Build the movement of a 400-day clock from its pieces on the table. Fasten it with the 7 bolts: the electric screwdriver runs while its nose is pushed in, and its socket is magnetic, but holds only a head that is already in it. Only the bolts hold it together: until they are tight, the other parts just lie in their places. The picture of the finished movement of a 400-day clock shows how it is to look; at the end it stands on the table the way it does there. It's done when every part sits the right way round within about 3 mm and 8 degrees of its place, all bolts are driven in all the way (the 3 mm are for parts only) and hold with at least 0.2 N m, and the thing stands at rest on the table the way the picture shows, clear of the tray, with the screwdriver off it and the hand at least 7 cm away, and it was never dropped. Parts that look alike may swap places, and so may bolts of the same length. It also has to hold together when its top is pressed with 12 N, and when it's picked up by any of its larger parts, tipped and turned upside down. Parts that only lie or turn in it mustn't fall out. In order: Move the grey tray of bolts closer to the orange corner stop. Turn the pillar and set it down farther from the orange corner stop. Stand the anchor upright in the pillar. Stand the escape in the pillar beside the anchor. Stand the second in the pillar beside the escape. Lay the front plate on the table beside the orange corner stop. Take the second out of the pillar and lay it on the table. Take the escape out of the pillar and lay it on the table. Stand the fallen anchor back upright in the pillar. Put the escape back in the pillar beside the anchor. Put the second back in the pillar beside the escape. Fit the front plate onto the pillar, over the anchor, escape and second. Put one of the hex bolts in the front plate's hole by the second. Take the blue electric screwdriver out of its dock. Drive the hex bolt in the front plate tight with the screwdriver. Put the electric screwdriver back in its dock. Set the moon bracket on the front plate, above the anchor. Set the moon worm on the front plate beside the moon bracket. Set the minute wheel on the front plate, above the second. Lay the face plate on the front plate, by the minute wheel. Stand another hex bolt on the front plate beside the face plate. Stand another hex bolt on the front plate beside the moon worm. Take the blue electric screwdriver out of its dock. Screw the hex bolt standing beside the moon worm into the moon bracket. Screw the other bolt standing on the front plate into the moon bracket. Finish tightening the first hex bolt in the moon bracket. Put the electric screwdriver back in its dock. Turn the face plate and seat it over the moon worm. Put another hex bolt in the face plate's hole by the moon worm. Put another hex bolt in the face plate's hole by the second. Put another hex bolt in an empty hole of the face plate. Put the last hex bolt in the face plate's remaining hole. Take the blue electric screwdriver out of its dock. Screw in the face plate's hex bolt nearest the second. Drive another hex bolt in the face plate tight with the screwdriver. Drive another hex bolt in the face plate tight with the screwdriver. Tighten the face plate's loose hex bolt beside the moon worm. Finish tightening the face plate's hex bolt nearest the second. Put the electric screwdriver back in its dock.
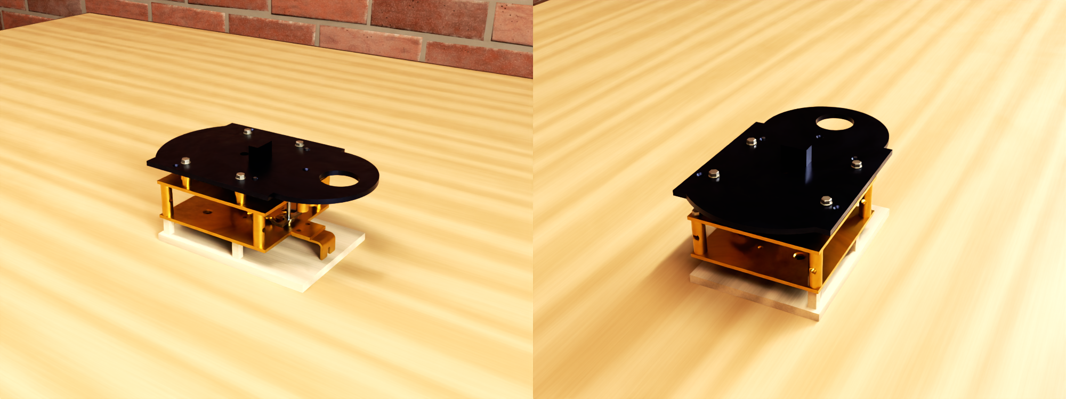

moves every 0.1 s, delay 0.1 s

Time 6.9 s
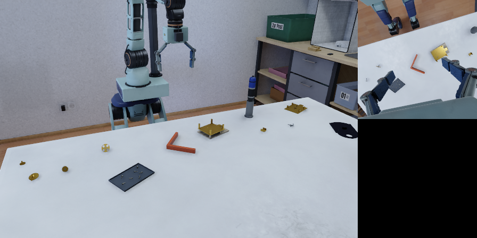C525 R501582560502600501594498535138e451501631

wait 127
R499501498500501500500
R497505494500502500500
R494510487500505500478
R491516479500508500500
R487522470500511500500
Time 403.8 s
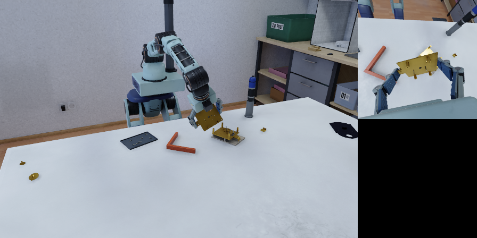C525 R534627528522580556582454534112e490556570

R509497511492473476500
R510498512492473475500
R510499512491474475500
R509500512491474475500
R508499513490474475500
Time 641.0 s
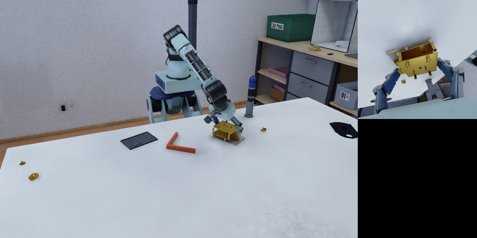C525 R559650547528583549422490562112e500554581

hold
hold
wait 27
R500501501500502500500
R500501501500503500500
hold
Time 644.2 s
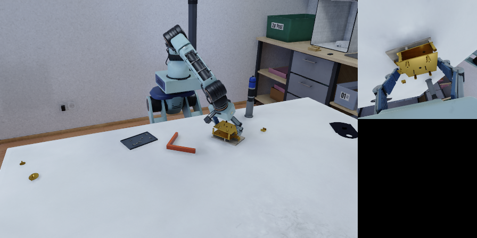C525 R559650547529583548423491563112e499553582

hold
hold
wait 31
R499500500500500500500
R500501500498500499500
R500501500497500498500
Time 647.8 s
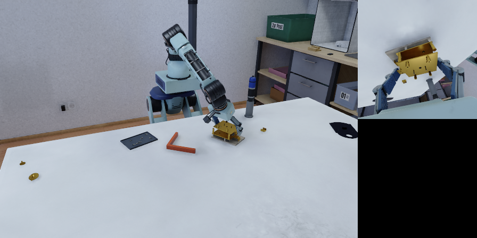C525 R559650547530583548423491564112e498553582

hold
R501501500500500499500
hold
hold
hold
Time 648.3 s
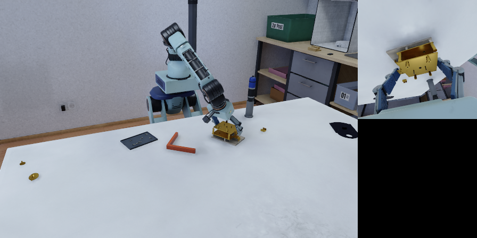C525 R559651547532583546423495564112e497551582

hold
hold
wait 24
R500500500
R500500500501500501500
R500499500501500502500
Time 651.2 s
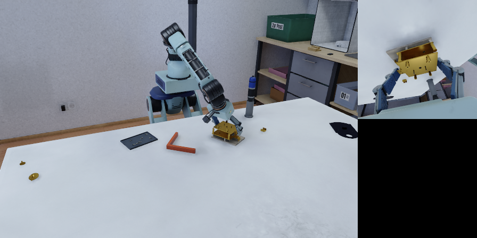C525 R559651547532583546423495564112e497551582

R500499500501499502500
R500500500501499501500
R500500500501500501500
R500499500501500501500
R500499499501500502500
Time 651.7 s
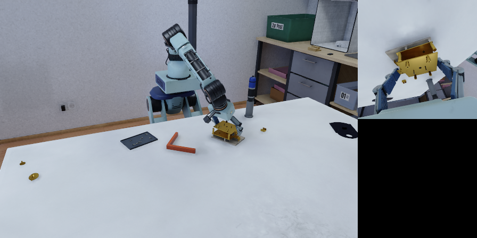C525 R559650547530583548423491563112e498553582

hold
R500500500
hold
hold
hold
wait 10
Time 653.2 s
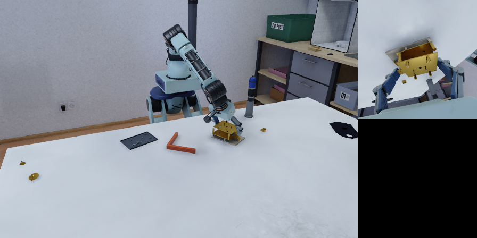C525 R559650547529583548423490563112e499553582

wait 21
R500501500500500499500
R500501500498500498500
R500501500497500497500
hold
hold
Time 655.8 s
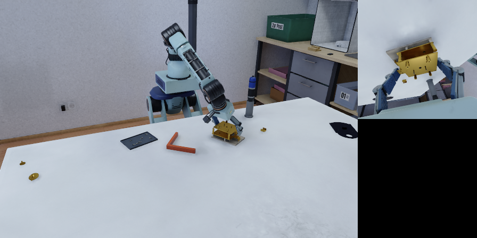C525 R559651547532583546423494563112e497552582

hold
hold
hold
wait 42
R499500500
R499500499
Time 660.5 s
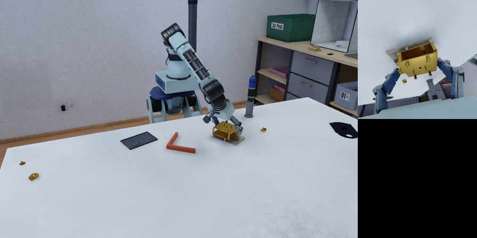C525 R559651547531583546423494563112e497552582

hold
R499500499
hold
R498500499
hold
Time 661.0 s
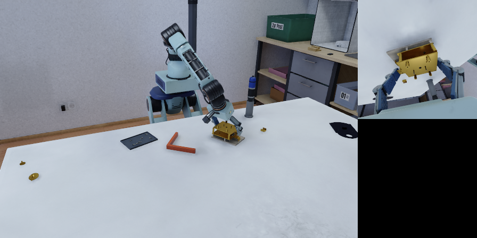C525 R558651547532583546423494563112e497552582

hold
R499500500501500501500
hold
hold
R500500500
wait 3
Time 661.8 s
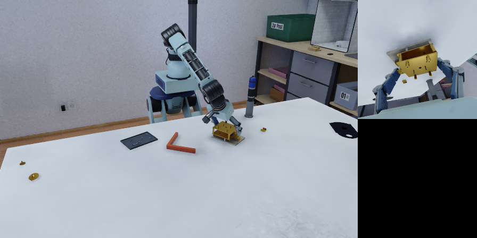C525 R558651546531583546423494563112e497552582

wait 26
R499500500
hold
hold
R499500500
hold
hold
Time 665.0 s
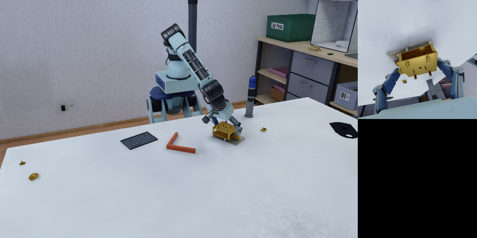C525 R558651546531583546423494563112e497552582

hold
hold
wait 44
R499500501
hold
R498500501
